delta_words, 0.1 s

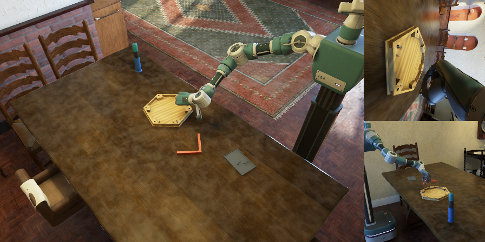R -15 1149 1250, 2 66 75, -100 2 1, 0, tips 18 41 106, 19 53 107, 7 45 63, -10 43 56, -22 42 51. Base. Camera 2011, -1 72 69, 100 2 0

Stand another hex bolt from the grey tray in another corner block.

R right 14 down 11 away 13 tipaway 3 cw 5 tipright 1t501504498i501496498m500500500r500499501l500500500 B500500500
